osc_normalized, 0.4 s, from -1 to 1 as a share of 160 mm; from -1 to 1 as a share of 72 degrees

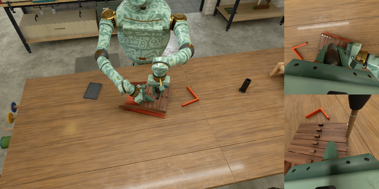R 595 100 91, -13 76 -64, 99 17 1, 0. L 645 135 222, 1 0 -100, -4 -100 0, 34. Base. Camera 1370 120 1068, -64 -6 -77, -10 99 0

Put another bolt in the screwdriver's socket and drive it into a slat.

[0.000, 0.000, 0.000, 0.000, 0.000, 0.000, 0.98, 0.016, 0.003, -0.001, 0.000, 0.000, 0.000, 1.00, 0.000, 0.000, 0.000]
